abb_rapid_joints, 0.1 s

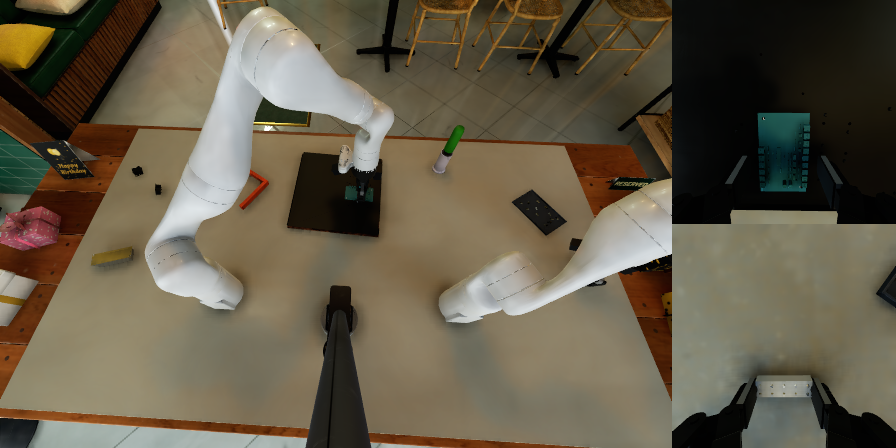R joints -62 38 14 118 -20 26 155, 180 -704 25, 0 -1 -100, 90 -43 0, 56. L joints 51 46 7 90 -7 45 -129, 414 -52 46, 0 0 -100, 100 -4 0, 69. Camera -98 3 805, 45 2 -89, 5 -100 0
T_ROB_R: MoveAbsJ [-62.0,38.1,14.2,117.5,-19.9,26.3,155.4], vmax, fine, tool0;
T_ROB_R: g_MoveTo 56.0;
T_ROB_L: MoveAbsJ [51.1,45.7,6.6,90.2,-6.7,44.7,-129.1], vmax, fine, tool0;
T_ROB_L: g_MoveTo 69.2;

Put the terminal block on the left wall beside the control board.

T_ROB_R: MoveAbsJ [-62.1,38.2,14.2,117.5,-19.9,26.2,155.4], vmax, fine, tool0;
T_ROB_R: g_MoveTo 46.2;
T_ROB_L: MoveAbsJ [51.3,44.2,6.9,89.6,-6.6,46.7,-129.3], vmax, fine, tool0;
